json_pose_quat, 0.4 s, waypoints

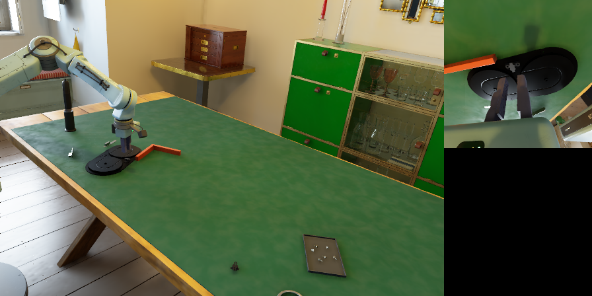R 563 -255 64, 0 0 -100, -92 -40 0, 17. Base. Camera -87 -1295 640, 69 59 -42, 68 -73 8
{"arm": {"position": [0.563, -0.255, 0.064], "rotation": [0.000, 0.837, -0.548, 0.002], "gripper": 0.017}, "base": [0.000, 0.000, 0.000]}

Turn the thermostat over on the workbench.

{"arm": {"position": [0.563, -0.256, 0.064]}, "base": [0.000, -0.035, 0.000]}
